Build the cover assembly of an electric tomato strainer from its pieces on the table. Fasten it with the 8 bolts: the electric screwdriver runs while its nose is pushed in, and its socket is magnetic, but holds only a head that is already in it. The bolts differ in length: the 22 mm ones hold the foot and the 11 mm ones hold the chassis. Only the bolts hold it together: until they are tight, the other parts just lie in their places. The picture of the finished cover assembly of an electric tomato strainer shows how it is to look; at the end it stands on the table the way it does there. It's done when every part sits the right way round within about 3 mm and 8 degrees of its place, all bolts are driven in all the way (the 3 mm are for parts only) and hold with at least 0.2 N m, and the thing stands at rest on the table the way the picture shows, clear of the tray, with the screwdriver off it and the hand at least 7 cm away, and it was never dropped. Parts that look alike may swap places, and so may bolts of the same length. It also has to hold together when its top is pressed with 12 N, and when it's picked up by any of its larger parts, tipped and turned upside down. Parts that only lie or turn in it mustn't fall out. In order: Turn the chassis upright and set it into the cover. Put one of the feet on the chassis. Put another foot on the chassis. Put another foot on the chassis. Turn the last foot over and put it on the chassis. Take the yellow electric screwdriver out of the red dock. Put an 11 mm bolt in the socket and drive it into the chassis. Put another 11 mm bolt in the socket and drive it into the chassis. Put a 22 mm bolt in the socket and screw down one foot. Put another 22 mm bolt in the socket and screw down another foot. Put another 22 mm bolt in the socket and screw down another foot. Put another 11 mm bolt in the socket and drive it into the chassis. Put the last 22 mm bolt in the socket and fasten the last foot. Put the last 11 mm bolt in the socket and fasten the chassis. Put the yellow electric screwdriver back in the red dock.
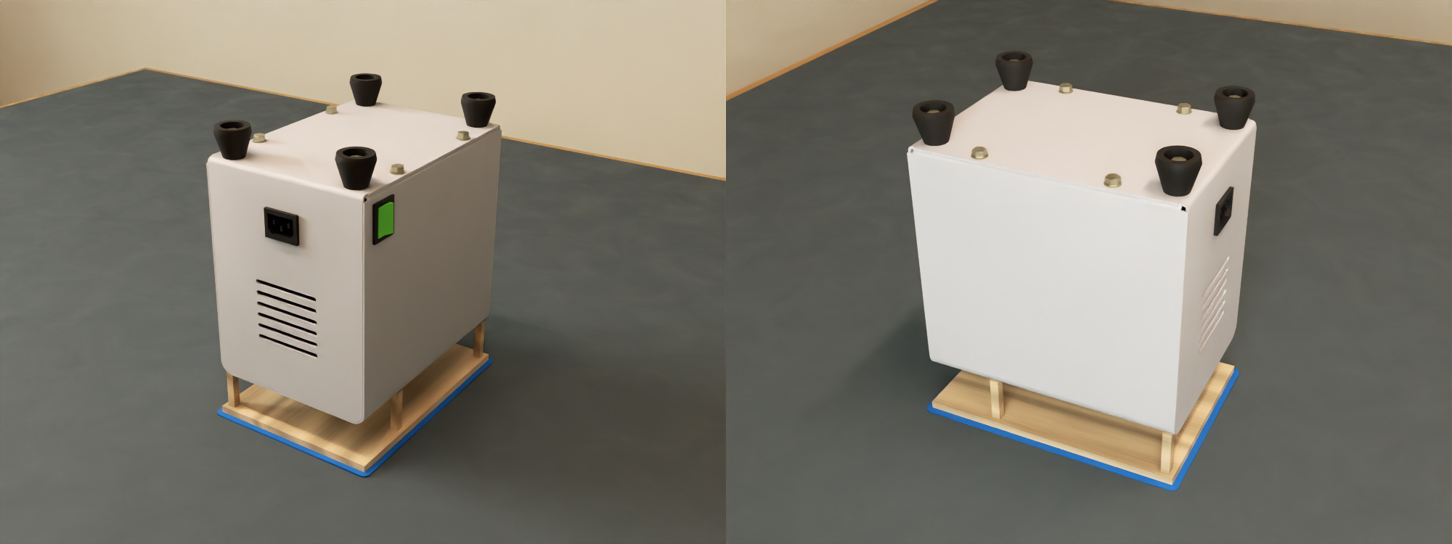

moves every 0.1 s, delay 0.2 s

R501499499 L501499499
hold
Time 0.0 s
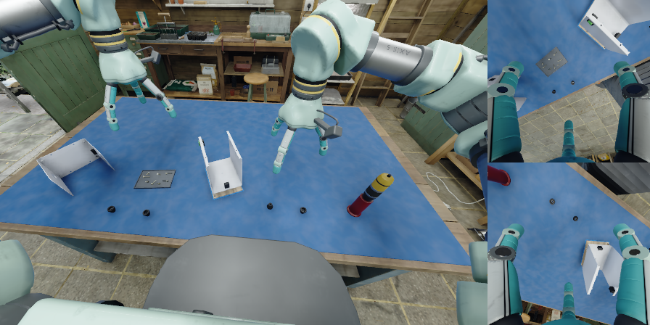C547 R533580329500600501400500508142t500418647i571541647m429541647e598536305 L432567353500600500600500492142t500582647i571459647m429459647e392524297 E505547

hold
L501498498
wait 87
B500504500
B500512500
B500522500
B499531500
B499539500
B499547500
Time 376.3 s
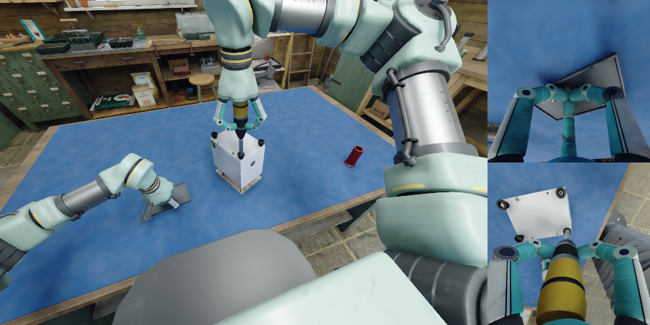C547 R500570340502600503507503400031t500470634i520509632m485509630e567521331 L433647329502598521410511458000t500508632i507495633m494497631e383590267 E481547

hold
hold
hold
Li488509490
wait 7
R502510500 L500498500
R502508500 L501495500
R502504500 L501485501m511506491
R501499499 L502473501500502500500
R501494499 L504465499502511500500
R501489499m516491489 L506463497503523500500
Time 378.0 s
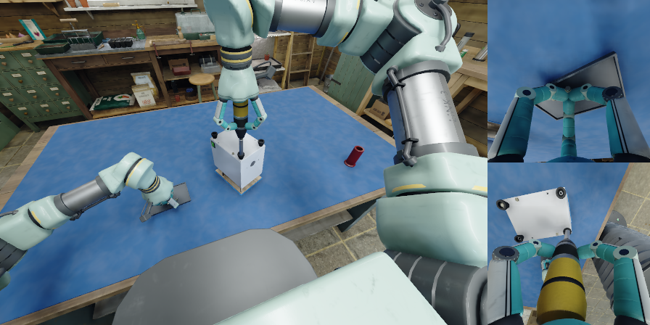C547 R500570340502600503507502400031t500470634i520510632m485509630e568521331 L433645329502598520410511458000t500508633i507496633m494497631e383589267 E481547

R501485498 L508467494505534500500
R500480498i480489485 L508472493507540499500
R498470496500495500500m517491487 L508476492509543499500
R495464495500489500500i481488485 L507479492510543500500
R490463492500478500500 L508481493511543501500
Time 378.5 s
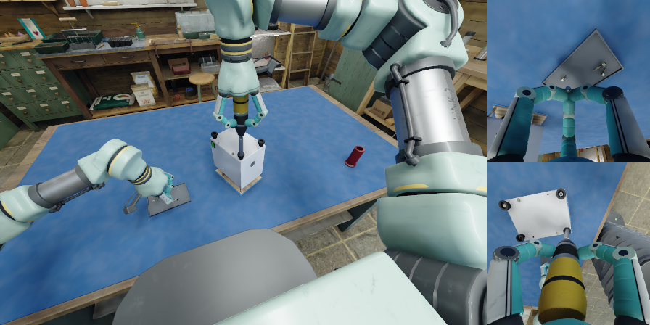C547 R500566340503600502507501400030t500470634i519511633m484509631e567518329 L436632327510597523401512491000t500508633i507496633m494497631e379580265 E481547

R485467489500468501500 L508483494512542501500
R482474486500461501500m517492487 L508483495514542501500
R481479485500458501500 L508483496516542501500
R481482484501457500500 L508484495517541502500
R482485483501457500500 L508485495518541502500m512506490
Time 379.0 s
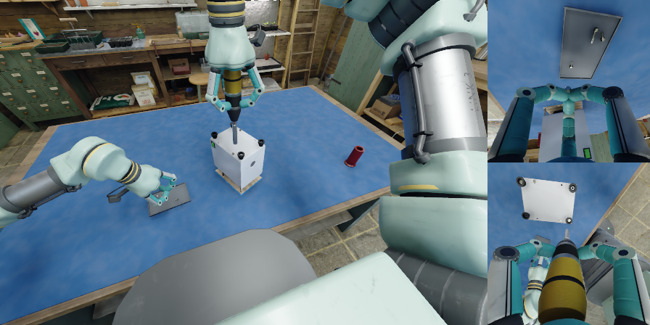C547 R496554337502600502539501408030t500470634i519511633m484509631e562509325 L439624325525593528415508552000t500508633i507496633m494497631e375576260 E481547

R481487483501457500500i481487485 L509485494519540503500
R480489482500457501500 L509486495520539503500m511506491
R478492481500457501500 L509486495522538503500
R477496480501457501500 L508487496523538504500
R476502480501459500500m518492487 L509486495524537504500
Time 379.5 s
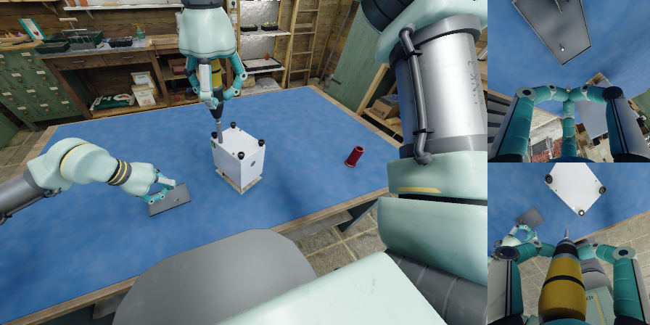C547 R488548331501600503582501443030t500470634i519511633m484509631e555503321 L443618324539587531454489588000t500508633i507496633m494497631e371575255 E481547

R476508480501463500500 L509486495525537504500e494497490
R481512485501474500500 L509486495527536504500
R489513490500486500500 L509486496528535505500
R496509494 L510486496529533505500
R500504497 L511486497530533505500
